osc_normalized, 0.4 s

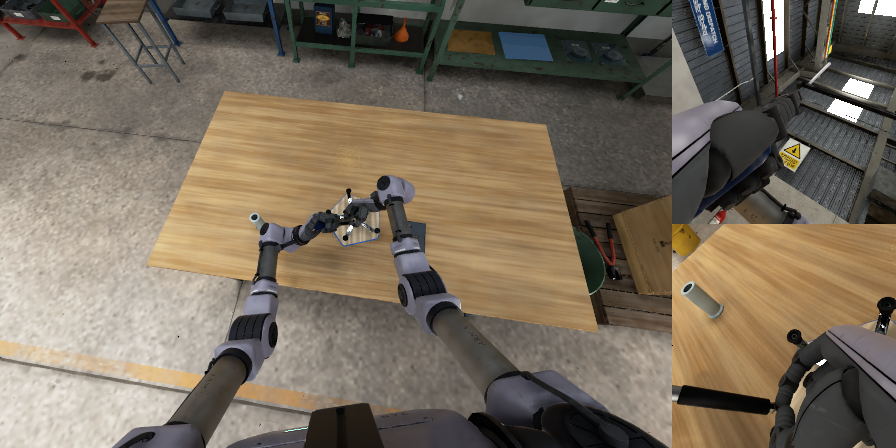R 503 -90 121, -62 57 -54, 78 40 -48, 0, tips 16 40 108, 21 51 109, 5 45 63, -12 43 56, -28 40 51. L 409 -32 302, -62 -70 35, -71 31 -63, 0, tips 66 -94 79, 22 -46 78, 5 -43 75, -11 -39 73, -29 -47 74. Base. Camera 215 -7 890, 36 -4 -93, -12 -99 0

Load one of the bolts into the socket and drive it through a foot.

[0.000, 0.000, 0.000, 0.000, 0.000, 0.000, 1.00, 0.000, 0.000, 0.000, 0.000, 0.000, 0.000, 0.000, 0.000, 0.000, 0.000, 0.000, 0.000, 0.000, 0.000, 0.000, 0.000, 0.000, 0.000, 0.000, 0.000, 0.000, 1.00, 0.000, 0.000, 0.000, 0.000, 0.000, 0.000, 0.000, 0.000, 0.000, 0.000, 0.000, 0.000, 0.000, 0.000, 0.000, 0.000, 0.000, 0.000]
